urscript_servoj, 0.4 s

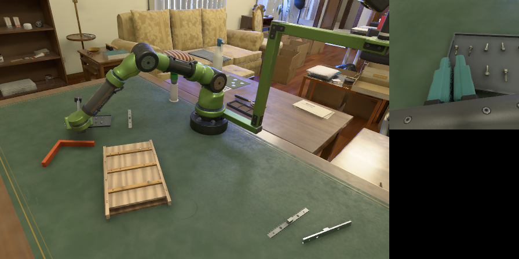R joints 9 62 -13 77 -80 71 -70, 442 -338 781, -22 -84 -50, -97 26 0, 8. Camera 721 629 1331, -60 -60 -53, -73 69 5
servoj([0.1632, 1.0841, -0.2288, 1.3379, -1.3918, 1.2307, -1.2156])
rq_move(233)

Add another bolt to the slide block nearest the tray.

servoj([0.1628, 1.0816, -0.2283, 1.3374, -1.3894, 1.2320, -1.2203])
rq_move(255)
